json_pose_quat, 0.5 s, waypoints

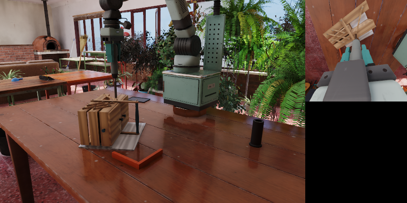R 472 -75 1094, 0 -1 -100, -97 -26 1, 35. Camera 1039 683 1165, -70 -66 -27, -68 73 -1
{"arm": {"position": [0.472, -0.075, 1.094], "rotation": [0.005, 0.794, -0.608, 0.001], "gripper": 0.035}}

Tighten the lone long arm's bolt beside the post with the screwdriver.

{"arm": {"position": [0.472, -0.076, 1.096], "rotation": [0.005, 0.670, -0.742, 0.000], "gripper": 0.000}}
